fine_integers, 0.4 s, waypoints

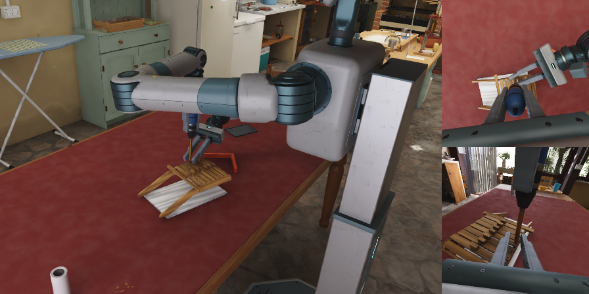R 530 30 862, -8 91 -42, 100 9 0, 27. L 533 26 993, 1 0 -100, -28 -96 0, 36. Camera -262 1065 1594, 48 -75 -46, -82 -56 6
53029,2982,86230,-14406,-15682,-9203,2671,53308,2624,99296,-31091,4402,-186,3587

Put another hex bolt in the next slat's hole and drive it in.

53027,2982,86234,-14476,-15735,-9153,2671,53221,2535,98922,-31138,4156,-196,13
